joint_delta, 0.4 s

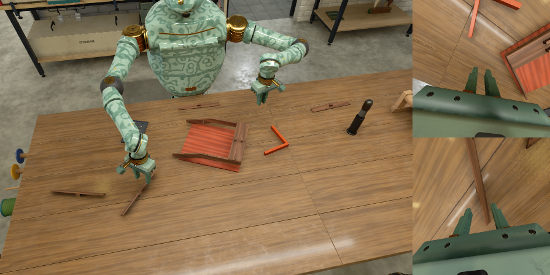R joints 97 25 -91 47 -125 97 31, 685 -280 72, 7 -6 -100, -61 -79 0, 43. L joints 81 64 -60 124 136 -131 -56, 430 290 162, 0 0 -100, 31 -95 0, 17. Torso joints 229. Base. Camera 1341 -147 1068, -63 12 -77, 19 98 0

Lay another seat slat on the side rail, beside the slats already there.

R466455509392537499440497 L500500500500500500499500
